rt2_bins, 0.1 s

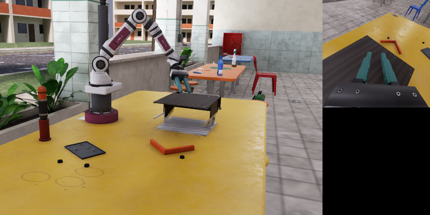R 433 17 949, 46 -73 -51, -82 -57 6, 27. Camera 773 -1317 1193, -31 92 -23, 94 33 3

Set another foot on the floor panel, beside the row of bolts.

0 134 112 126 134 133 126 168
